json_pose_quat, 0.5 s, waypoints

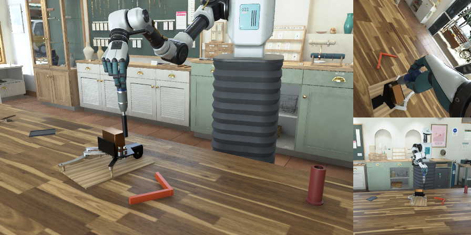R 633 -348 308, -1 1 -100, 97 26 -1, 24, tips 15 26 124, 23 64 125, 7 66 125, -10 43 56, -22 42 50. Base. Camera 1545 139 474, -92 -30 -27, -31 95 0
{"arm": {"position": [0.633, -0.348, 0.308], "rotation": [0.007, -0.610, -0.792, 0.001], "gripper": 0.024, "thumb": [0.015, 0.026, 0.124], "index": [0.023, 0.064, 0.125], "middle": [0.007, 0.066, 0.125], "ring": [-0.010, 0.043, 0.056], "little": [-0.022, 0.042, 0.050]}, "base": [0.000, 0.000, 0.000]}

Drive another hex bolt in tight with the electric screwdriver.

{"arm": {"position": [0.618, -0.398, 0.340], "rotation": [0.008, -0.610, -0.793, 0.001], "gripper": 0.008, "thumb": [0.018, 0.057, 0.113], "index": [0.021, 0.048, 0.119], "middle": [0.006, 0.051, 0.119], "ring": [-0.010, 0.042, 0.056], "little": [-0.021, 0.042, 0.050]}, "base": [0.000, 0.000, -0.001]}
